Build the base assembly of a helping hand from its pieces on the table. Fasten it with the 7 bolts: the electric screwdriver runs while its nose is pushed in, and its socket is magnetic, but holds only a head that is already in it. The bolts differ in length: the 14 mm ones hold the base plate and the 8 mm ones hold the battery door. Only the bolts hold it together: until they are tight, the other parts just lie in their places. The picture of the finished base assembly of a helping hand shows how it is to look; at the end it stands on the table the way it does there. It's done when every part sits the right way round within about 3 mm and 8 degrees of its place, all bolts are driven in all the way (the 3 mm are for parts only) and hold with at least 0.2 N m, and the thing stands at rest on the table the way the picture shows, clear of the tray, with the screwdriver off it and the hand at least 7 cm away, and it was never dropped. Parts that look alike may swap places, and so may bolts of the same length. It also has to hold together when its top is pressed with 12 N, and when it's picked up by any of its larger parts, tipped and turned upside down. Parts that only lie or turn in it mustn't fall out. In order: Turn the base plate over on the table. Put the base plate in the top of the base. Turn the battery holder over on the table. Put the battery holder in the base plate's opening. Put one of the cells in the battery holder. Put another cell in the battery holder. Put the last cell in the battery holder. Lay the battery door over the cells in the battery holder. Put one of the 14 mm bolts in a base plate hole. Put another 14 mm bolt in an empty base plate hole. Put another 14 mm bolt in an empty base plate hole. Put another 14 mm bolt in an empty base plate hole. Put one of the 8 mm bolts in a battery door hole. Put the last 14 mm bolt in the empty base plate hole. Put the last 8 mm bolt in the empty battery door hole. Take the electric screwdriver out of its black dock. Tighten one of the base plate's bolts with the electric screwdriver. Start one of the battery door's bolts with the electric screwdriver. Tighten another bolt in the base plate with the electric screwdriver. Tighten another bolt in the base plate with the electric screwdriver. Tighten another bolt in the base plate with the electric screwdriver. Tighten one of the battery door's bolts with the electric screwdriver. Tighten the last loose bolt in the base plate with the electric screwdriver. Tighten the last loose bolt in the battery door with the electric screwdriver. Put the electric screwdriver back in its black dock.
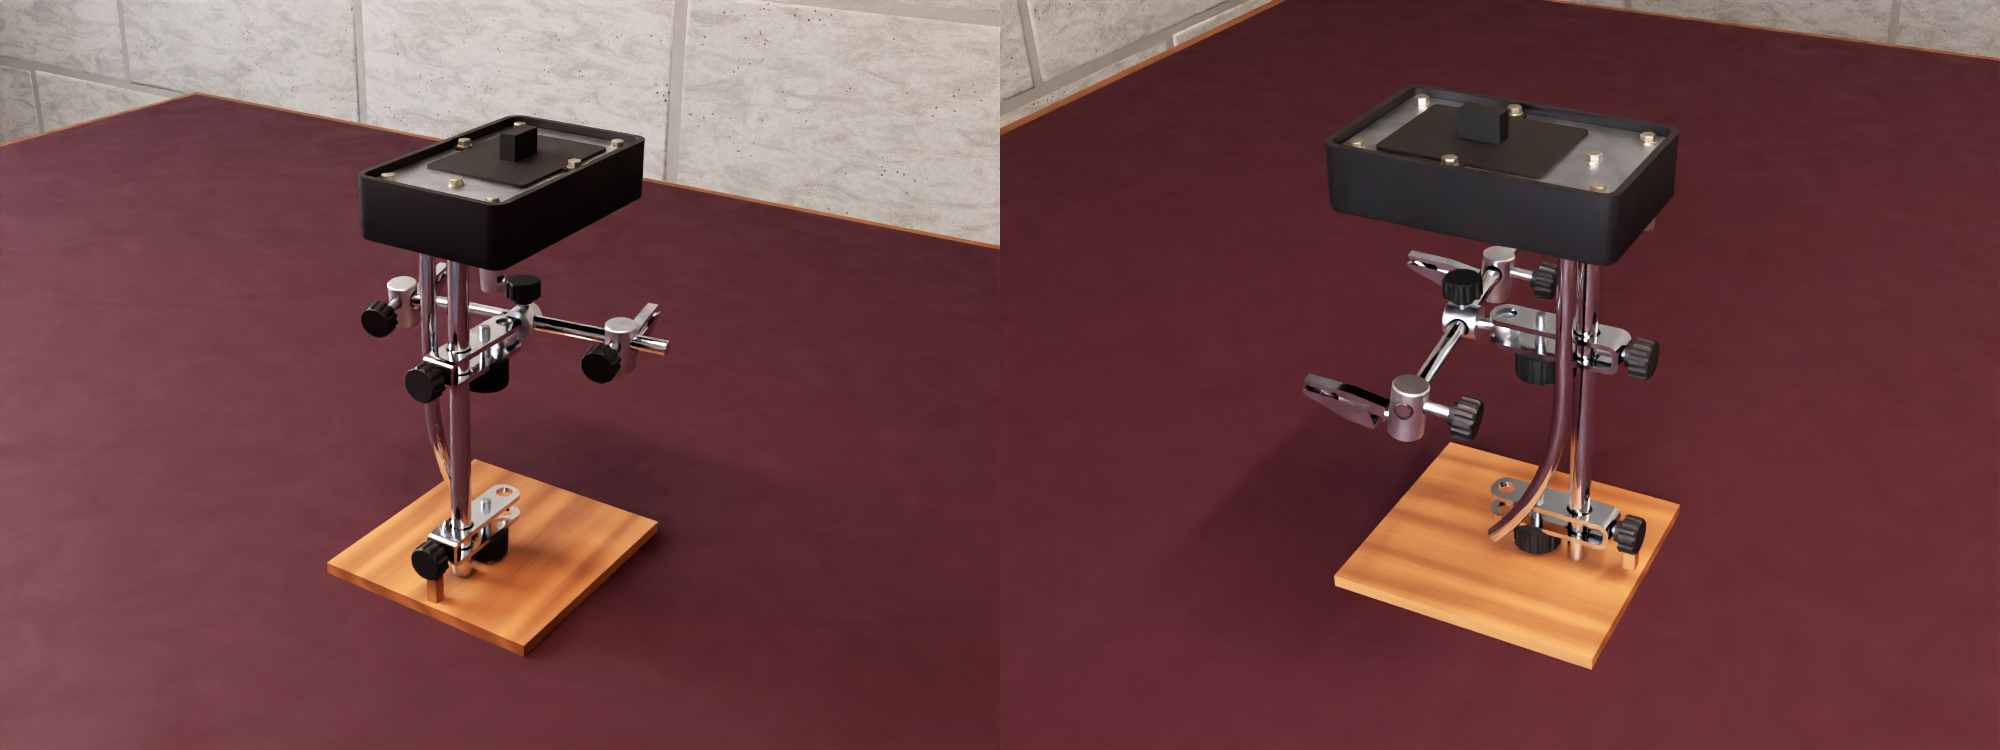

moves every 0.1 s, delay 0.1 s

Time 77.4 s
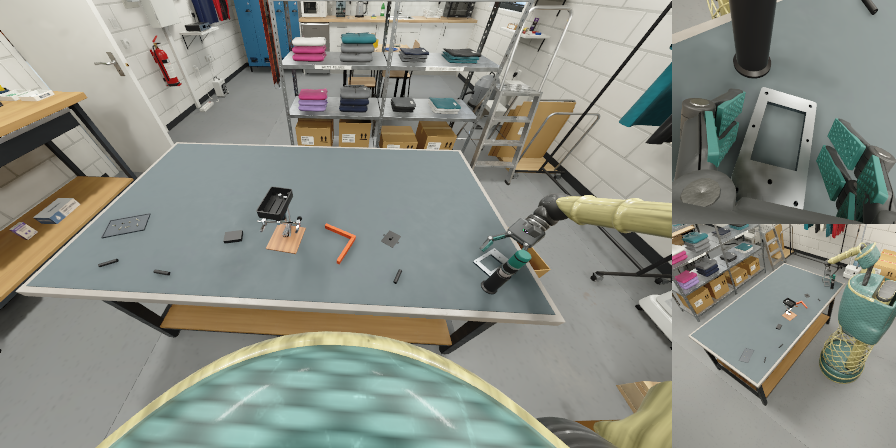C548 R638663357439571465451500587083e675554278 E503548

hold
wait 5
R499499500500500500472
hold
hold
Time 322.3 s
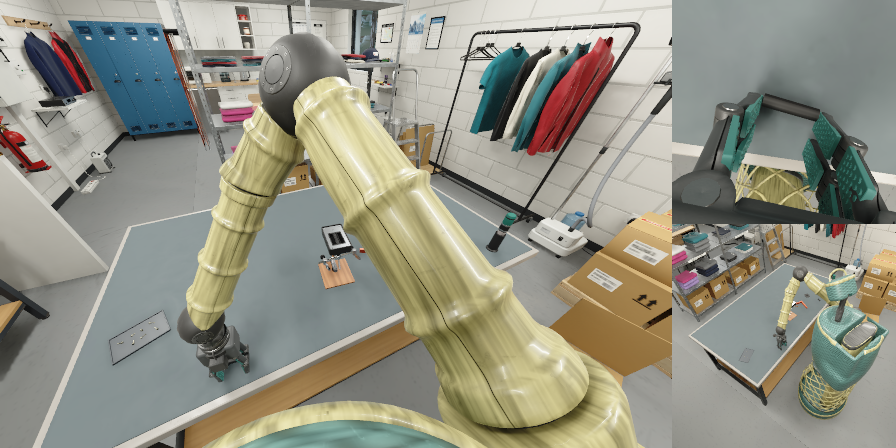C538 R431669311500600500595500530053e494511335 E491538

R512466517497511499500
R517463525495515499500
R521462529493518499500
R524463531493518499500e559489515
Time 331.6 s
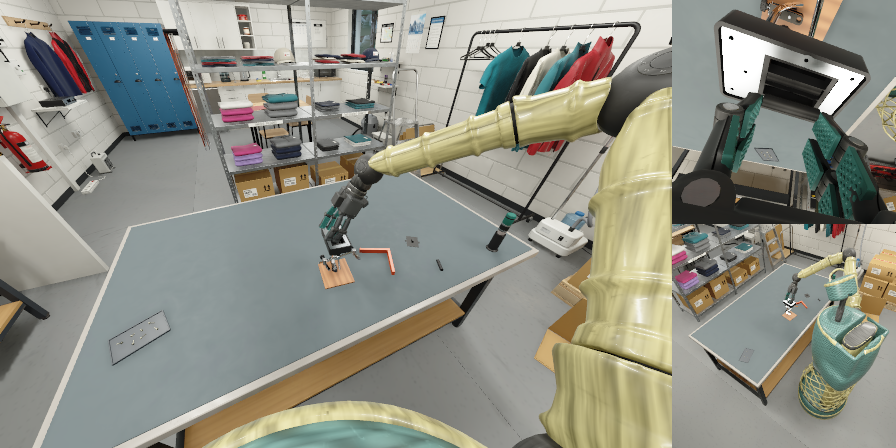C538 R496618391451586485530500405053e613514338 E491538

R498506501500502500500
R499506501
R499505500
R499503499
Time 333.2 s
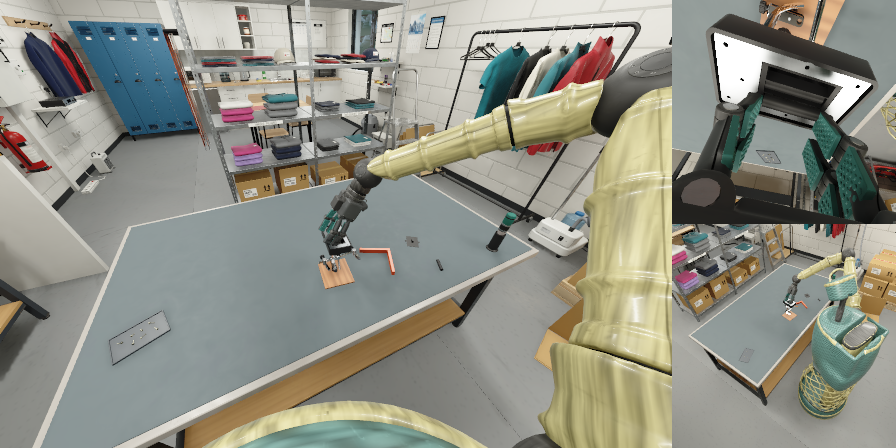C538 R496621391450586485528500404053e611514339 E491538

hold
R500500500500500500514
R500500500500500500509
hold
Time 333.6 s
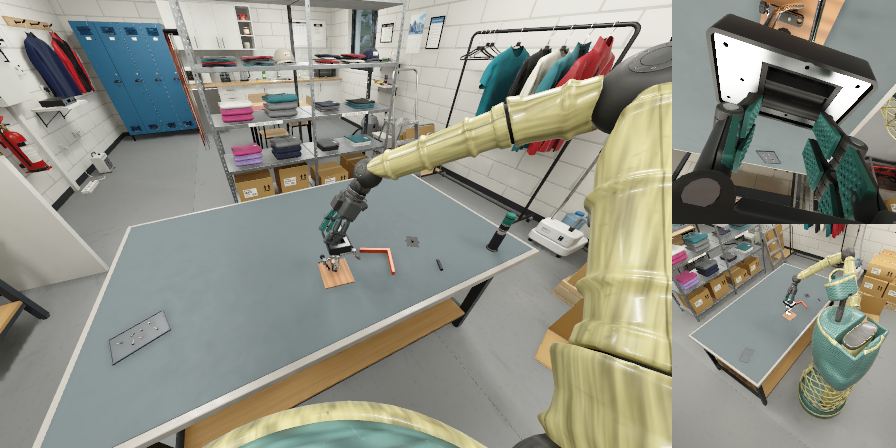C538 R496621391451586485528500404054e610513339 E491538

hold
hold
hold
hold
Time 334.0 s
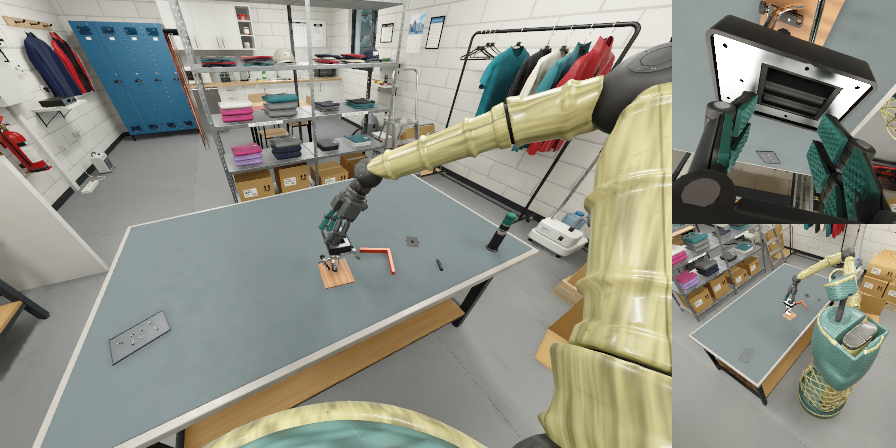C538 R496621391451586485528500404063e610513339 E491538

R499499499
R499497499500500500505
R500492500
R500488500500500500527
R500486500
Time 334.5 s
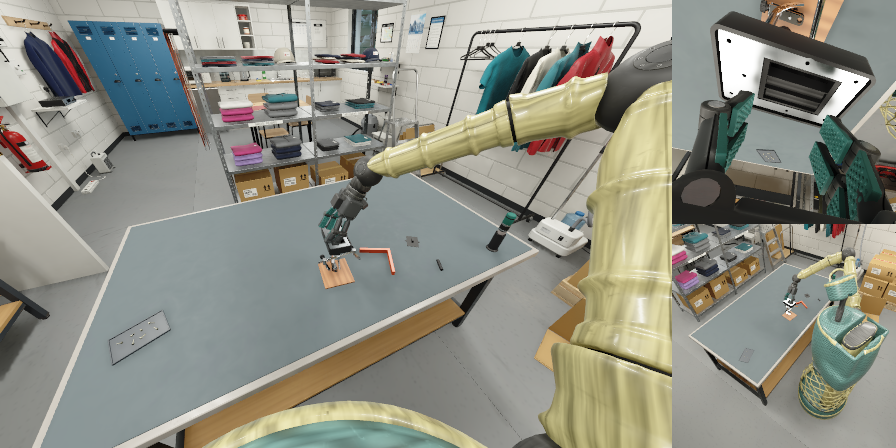C538 R496619391451586486528500404072e610512338 E491538

R499488500
R499493500
hold
hold
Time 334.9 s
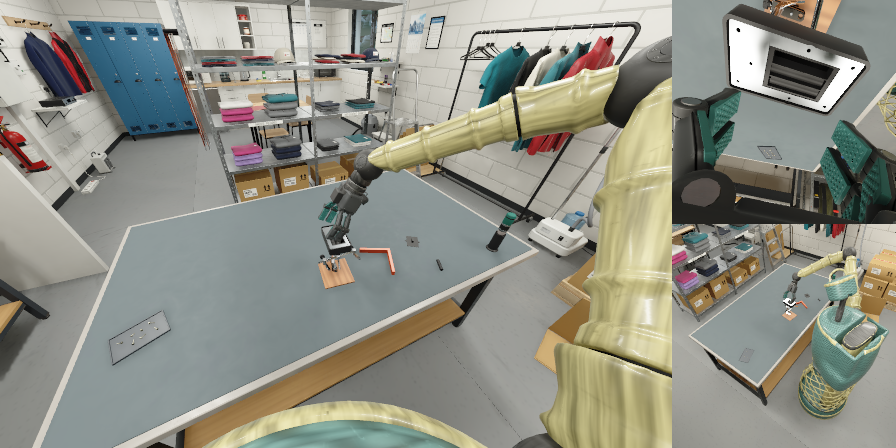C538 R496615391451586486528500404090e611510337 E491538

hold
Re495493498
hold
hold
hold
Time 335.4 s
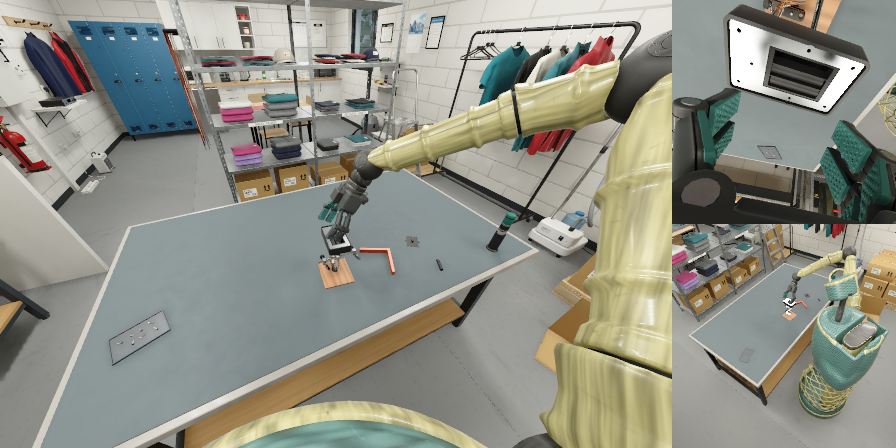C538 R496615391451586486528500404090e610509336 E491538

hold
hold
hold
hold
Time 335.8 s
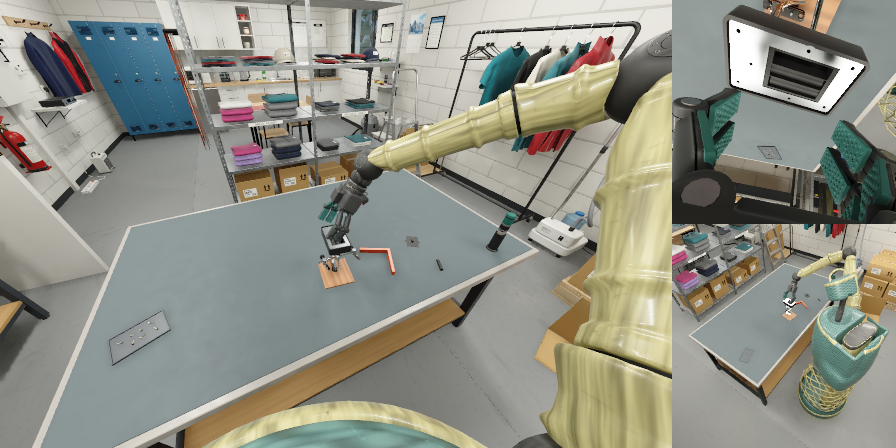C538 R496615391451586485528500404090e609509336 E491538

hold
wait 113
R501498500
R505493501
R513489502500499500504
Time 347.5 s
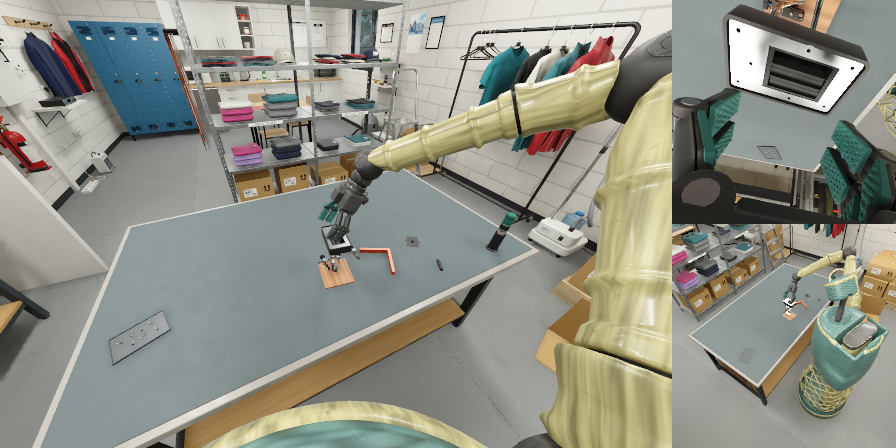C538 R496615391451586485528500404090e610509336 E491538

R529488504500497500500
R542489507501495500500
R549492509500494500500
R551496509500494499500
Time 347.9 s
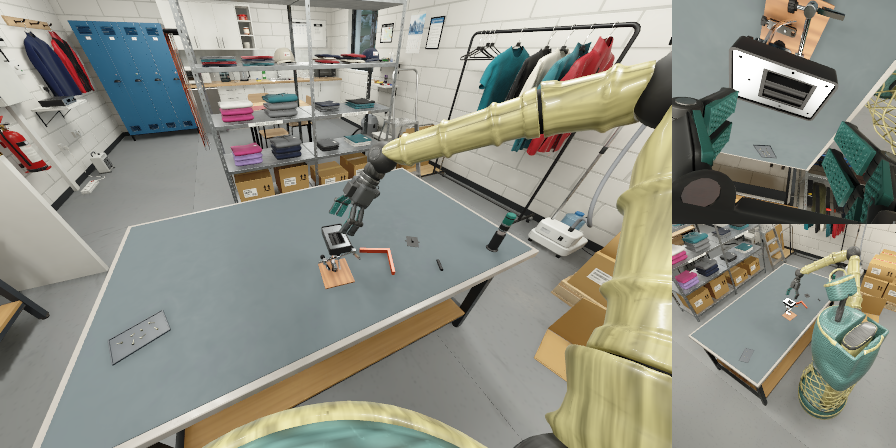C538 R508610393451586484532501405094e619510331 E491538

R551502511500494499500
R549508510500494499500
R548515510500494499500
R547520509500493498504
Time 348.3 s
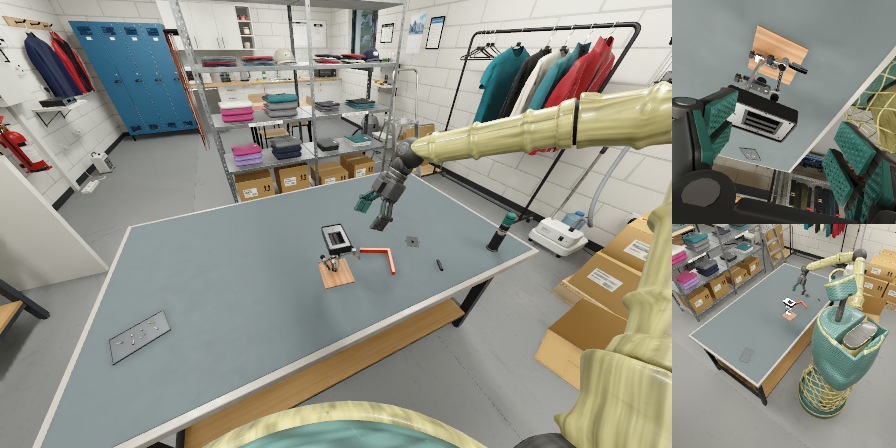C538 R533611398453586480542501409094e634519325 E491538

R542524508500493498500
R538526508500494499500
R539530509500494499500
R541532509501495499500e513523501
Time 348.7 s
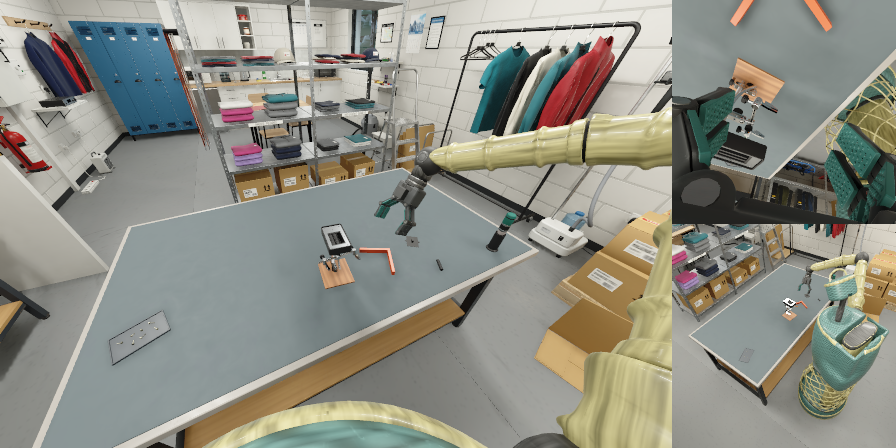C538 R549620401456587476549501413098e639525324 E491538

R540532508501495499500
R540532508500494499500
R539531508500494498500
R538531508501495499500
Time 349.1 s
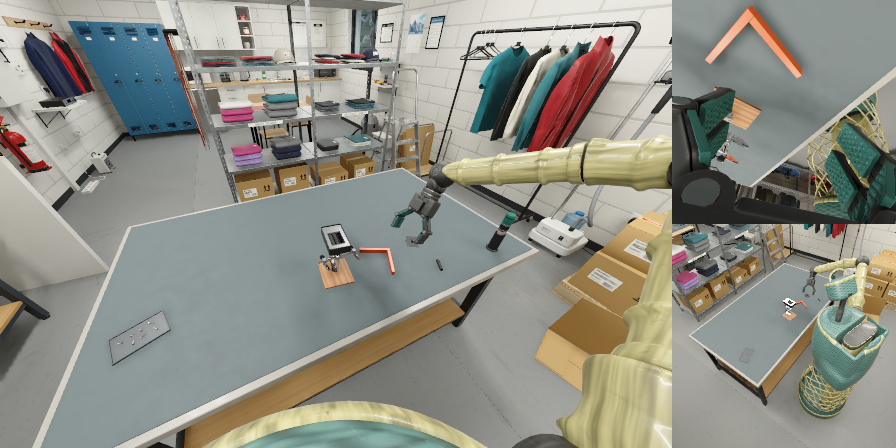C538 R567635405459587472557501418098e644535325 E491538

R538531507501495499500
R539533506501494499504
R539535507501494499500
R539535506501495499500
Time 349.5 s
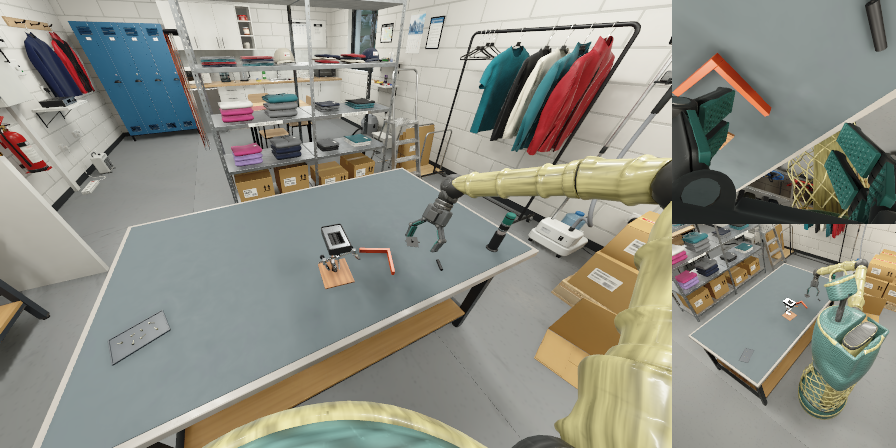C538 R585649408462588470564501423101e646543327 E491538

R537533506501495499500e502521505
R531530505501496499500
R518524503500497499500
R507518501500499499503
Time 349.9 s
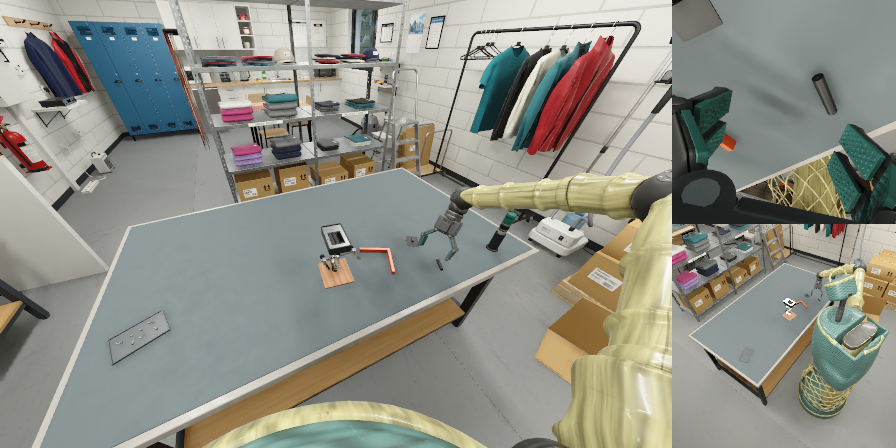C538 R601664411465588468569501428102e647552329 E491538

R501508500501500499503
R499502499501500499495
hold
R499499500
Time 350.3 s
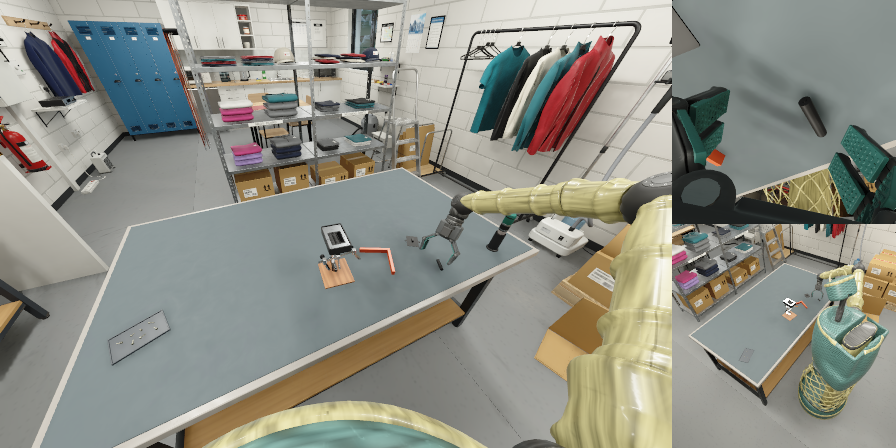C538 R603669411466588467570501429104e646554331 E491538

hold
hold
hold
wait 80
R500499499500500500503
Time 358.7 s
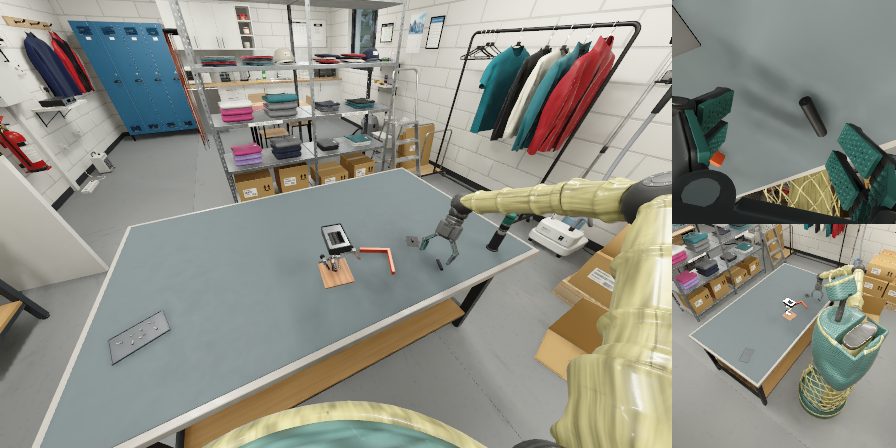C538 R603669411466588468570501429099e646554330 E491538

R501499499501502498500
R502500499502505497495
R504499498504509496500
R506499496505513494489
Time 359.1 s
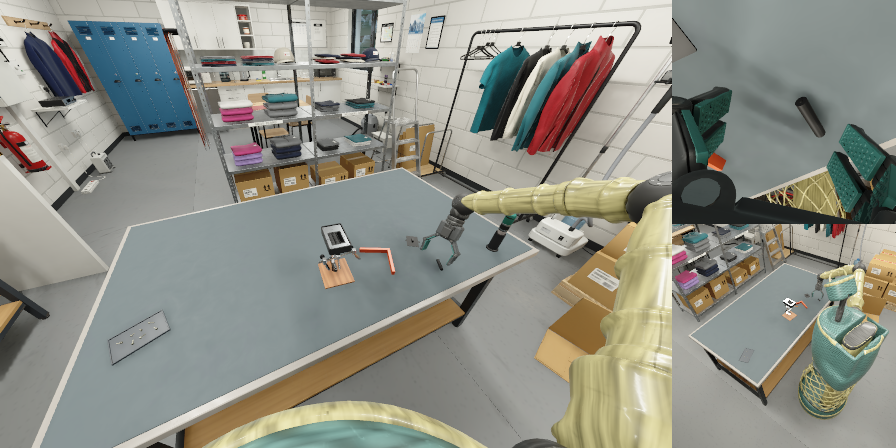C538 R604669411467590471566500425096e647553329 E491538

R506499495505514493500
R506499496505515492496
R506499497504515492500
R506499496504515492497
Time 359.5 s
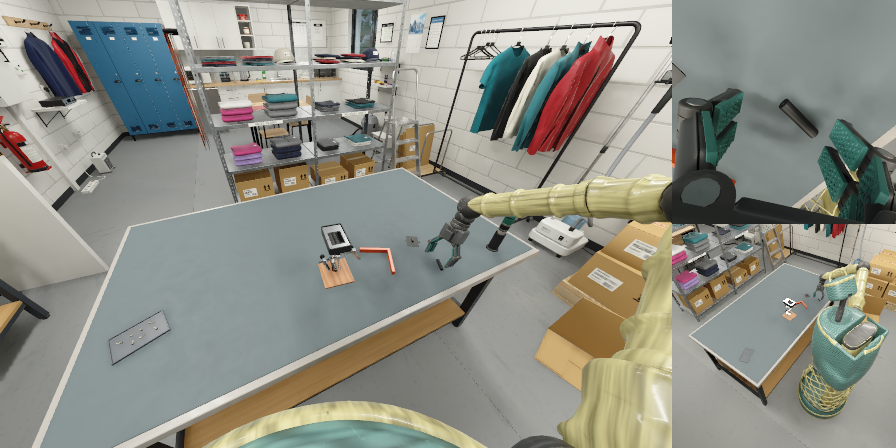C538 R607669409473595486545500411087e651546322 E491538

R505499496504515491500
R505499496503515491496
R505499496502515491500
R505500496502515491497
